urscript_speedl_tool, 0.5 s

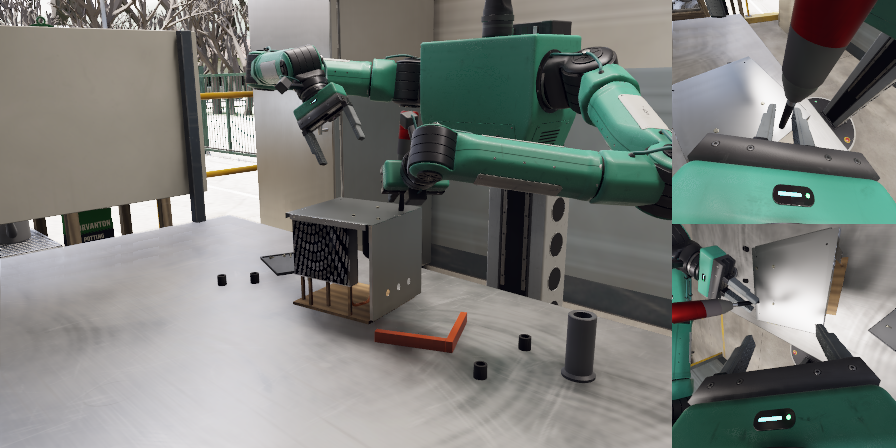R 5 141 1247, 38 81 -44, -78 54 32, 90. L 118 222 1127, -15 49 86, 99 7 13, 24. Camera 438, -1 24 97, 100 3 0

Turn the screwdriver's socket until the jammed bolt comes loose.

speedl(in_tool([0.000, 0.001, 0.000, 0.00, 0.00, 0.00]), a=5) # right
rq_move(46) # right
speedl(in_tool([0.000, 0.002, 0.000, -0.37, 0.00, 0.22]), a=5) # left
rq_move(200) # left
